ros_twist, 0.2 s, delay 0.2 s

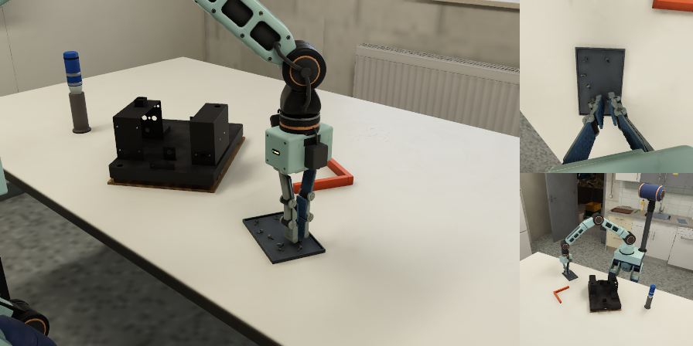R 434 -435 31, 0 0 -100, 99 -15 0, 12. Base. Camera -203 -953 514, 66 62 -42, 69 -73 0

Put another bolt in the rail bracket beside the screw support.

twist: {linear: {x: 0.004, y: -0.002, z: -0.009}, angular: {x: 0.00, y: 0.00, z: 0.00}}
gripper: {position: 0.012}
cmd_vel: {linear: {x: 0.000, y: 0.000}, angular: {z: 0.00}}
